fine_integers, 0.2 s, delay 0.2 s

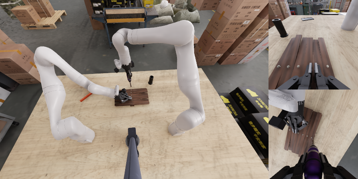R 459 -1 214, -2 -10 -99, 94 34 -5, 33. L 340 10 52, 0 -82 -58, -100 0 0, 6. Camera -89 -5 814, 56 -4 -83, -7 -100 0
45875,-52,21445,17762,25337,-1468,3280,33976,959,5170,16437,-16464,8550,558

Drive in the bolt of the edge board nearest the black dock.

45841,61,19006,17755,25347,-1463,2299,33974,962,5071,16463,-16472,8547,779
